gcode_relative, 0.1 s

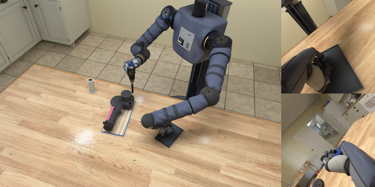R 548 91 295, 34 94 2, 94 -34 7, 0, tips 37 64 102, 20 37 70, 5 36 70, -9 33 68, -22 31 67. L 484 335 2, -11 17 -98, 94 35 -4, 0, tips 18 -39 105, 20 -51 107, 7 -44 69, -10 -40 62, -21 -40 56. Base. Camera 992 856 1016, -38 -60 -70, -84 53 0

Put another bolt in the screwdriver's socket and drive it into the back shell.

T2 G91 G1 X0.3 Y0.0 Z5.4 A0.0 B0.0 C0.0 S0.1
T2 M100 (middle) 0.0 -0.1 -1.8
T2 M100 (ring) 0.0 0.0 -1.2
T2 M100 (little) -0.6 0.5 -1.2
